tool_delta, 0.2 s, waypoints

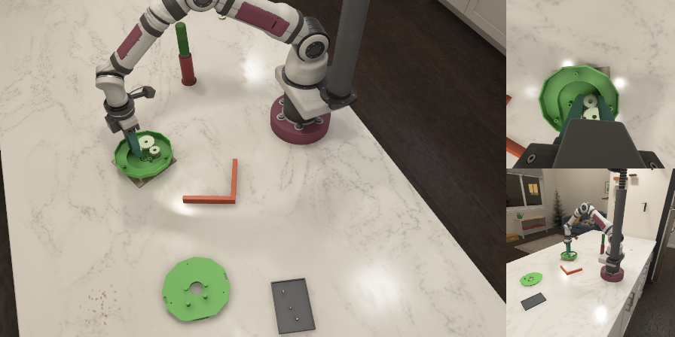R -319 899 751, 1 100 -1, -60 1 80, 26. Camera 943, -1 80 61, 100 1 0

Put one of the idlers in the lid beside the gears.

R500500500500500500510
